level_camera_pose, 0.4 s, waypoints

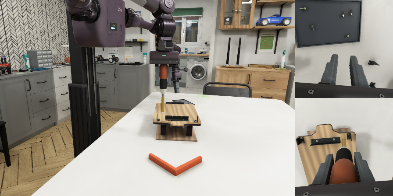R 65 147 837, 0 100 0, -100 0 9, 34. L 200 307 1387, 11 96 -27, 24 -29 -93, 20. Base. Camera 395, 0 25 97, 100 -1 0
R516537459500600500400500509034 L550577597511596473524471407020 B500500500

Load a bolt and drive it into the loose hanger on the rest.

R516536459500600500400500509000 L554584608501600499560499420020
